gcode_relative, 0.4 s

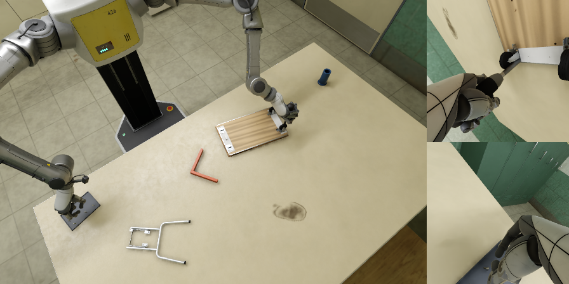R 551 -483 815, 5 7 -100, 54 -84 -3, 0, tips 18 40 122, 19 63 124, 7 46 80, -11 43 71. L 728 546 892, 25 92 -30, -81 37 45, 0, tips 25 -82 120, 25 -82 98, 6 -51 85, -12 -38 76. Base. Camera 1122 -135 1894, -41 23 -88, 57 82 -5

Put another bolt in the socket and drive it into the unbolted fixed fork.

T2 G91 G1 X-0.4 Y-0.1 Z2.6 A-0.4 B-0.3 C0.1 S0.0
